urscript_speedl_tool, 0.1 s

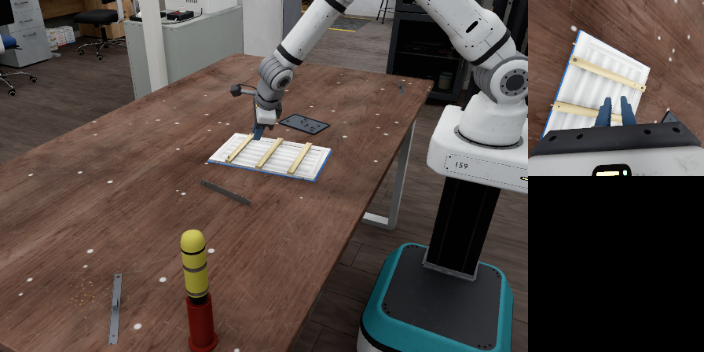R -21 536 1156, -22 90 37, -8 -39 92, 16. Base. Camera 603, 0 51 86, 100 0 0

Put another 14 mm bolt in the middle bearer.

speedl(in_tool([-0.160, 0.069, 0.017, -0.43, -0.39, -1.05]), a=5)
rq_move(213)
set_base([0.000, 0.000, 0.00])
